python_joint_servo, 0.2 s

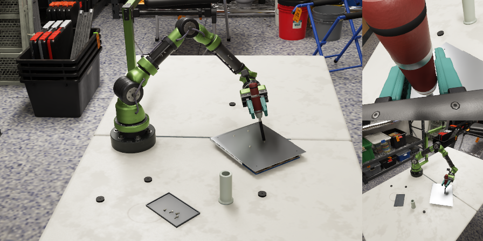R joints -36 48 -18 93 -92 96 -62, 467 -24 146, 18 -96 -21, -97 -14 -18, 34. Camera 422 -1718 1019, -12 87 -47, 99 11 -4
arm.servo_j([-0.635, 0.837, -0.313, 1.622, -1.611, 1.677, -1.074])
arm.gripper.move(0.034)

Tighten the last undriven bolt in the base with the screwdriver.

arm.servo_j([-0.634, 0.841, -0.312, 1.616, -1.610, 1.676, -1.075])
arm.gripper.move(0.000)
